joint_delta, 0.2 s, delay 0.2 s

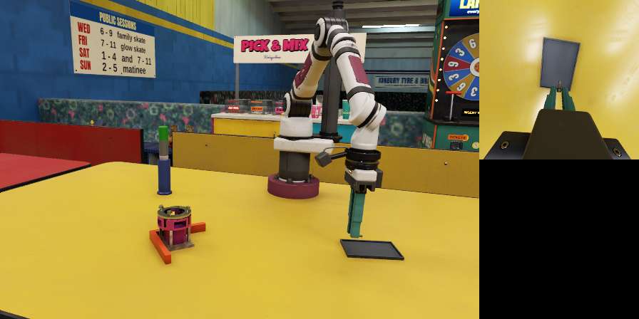R joints -27 46 91 -15 52 -93, 397 201 50, -1 -2 -100, 95 30 -2, 11. Camera 1145 196 340, -93 -31 -20, -32 95 2

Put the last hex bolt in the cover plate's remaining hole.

R529434557307618551496
